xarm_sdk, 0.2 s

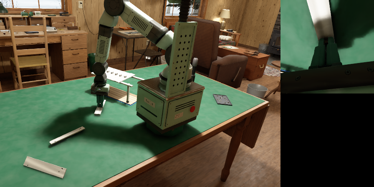R 326 202 783, -1 0 -100, 64 77 0, 7. Camera -661 738 1392, 69 -58 -42, -61 -79 8
arm.set_servo_cartesian([326.3, 201.7, 783.3, -179.8, -0.3, 140.2])
arm.set_gripper_position(62)

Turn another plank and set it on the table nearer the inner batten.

arm.set_servo_cartesian([328.1, 200.4, 780.3, -179.8, -0.3, 140.2])
arm.set_gripper_position(3)
